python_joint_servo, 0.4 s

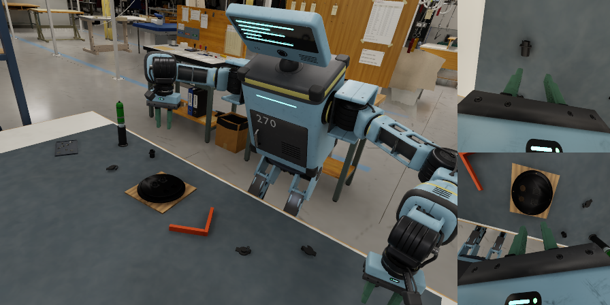R joints 117 59 -76 114 97 -104 26, 448 -290 1039, 0 0 -100, 51 -86 0, 29. L joints 99 69 -81 79 86 -83 22, 505 532 871, -1 -1 -100, 22 -98 0, 44. Torso joints 423. Base. Camera 1098 475 1466, -72 -51 -47, -61 78 10
right.servo_j([2.036, 1.022, -1.321, 1.988, 1.694, -1.813, 0.448])
right.gripper.move(0.029)
left.servo_j([1.731, 1.209, -1.422, 1.373, 1.503, -1.451, 0.387])
left.gripper.move(0.044)
torso.move(0.423)
base.move(0.000, 0.000, 0.000)

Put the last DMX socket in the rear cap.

right.servo_j([2.044, 1.018, -1.315, 1.979, 1.709, -1.826, 0.455])
left.servo_j([1.701, 1.188, -1.421, 1.277, 1.498, -1.413, 0.376])
